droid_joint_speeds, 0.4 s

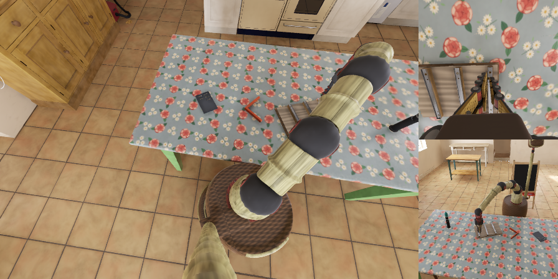R joints 61 50 16 50 -2 64 -55, 405 -686 848, -3 -1 -100, -8 -100 1, 5. Torso joints 155. Base. Camera 31 163 1624, 38 -12 -91, -31 -95 0

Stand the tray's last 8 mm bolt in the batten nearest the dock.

[0.03, 0.09, 0.00, -0.06, 0.05, -0.04, -0.03, 0.95, 0.000, 0.000, 0.000, 0.000]
